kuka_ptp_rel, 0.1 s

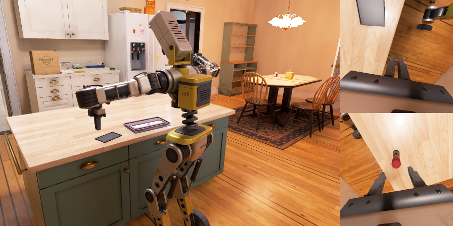R joints 78 81 -56 55 -105 107 -97, 350 -662 286, 0 0 -100, 93 -36 0, 62. L joints 65 75 -76 118 -100 84 -52, 361 326 139, 0 0 -100, -100 9 0, 9. Torso joints 424. Base. Camera -730 1027 620, 60 -74 -30, -77 -63 2

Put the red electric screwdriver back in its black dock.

R: PTP_REL {A1 0.02, A2 0.04, A3 0.05, A4 0.05, A5 -0.02, A6 0.07, A7 -0.01}
L: GRIP(9.7)
